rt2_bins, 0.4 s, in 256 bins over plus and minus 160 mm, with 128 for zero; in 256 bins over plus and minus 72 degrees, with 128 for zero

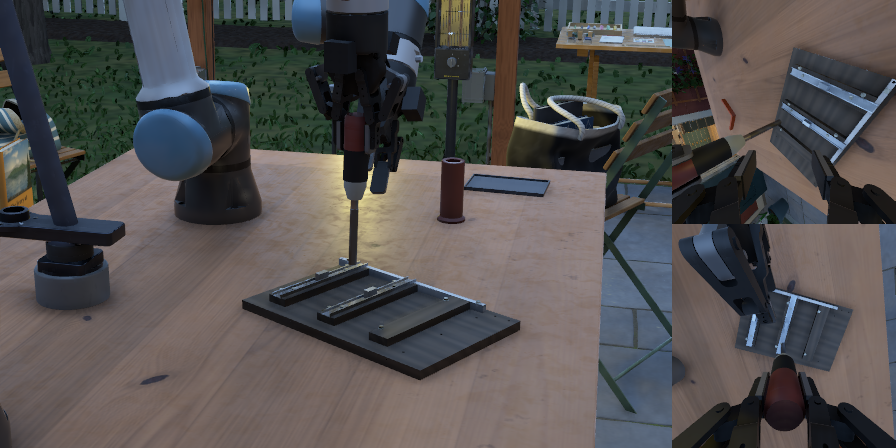R 397 13 1016, 0 2 -100, 97 -25 0, 31. L 397 114 942, -1 -68 -74, 14 73 -67, 60. Camera 687 -1263 1324, -23 92 -31, 97 24 0

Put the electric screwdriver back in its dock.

0 147 152 131 129 128 183 225 127 129 160 137 72 100 76
